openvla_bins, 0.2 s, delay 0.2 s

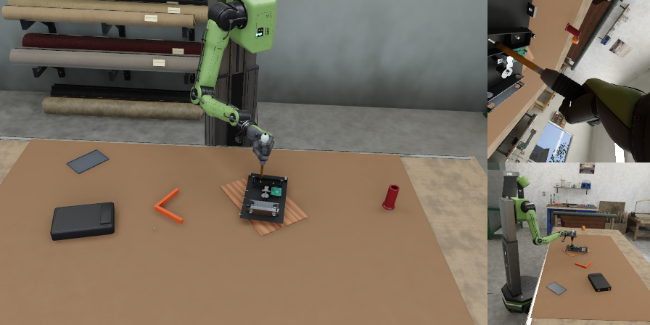R 66 -21 1656, -11 67 -73, 99 12 -4, 0, tips 35 64 103, 20 37 68, 5 37 67, -9 34 61. Base. Camera 1953, 4 -80 -60

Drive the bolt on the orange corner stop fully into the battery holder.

128 129 128 128 128 128 0 128 128 128 128 128 128 128 128 128 128 128 128 128 128 128
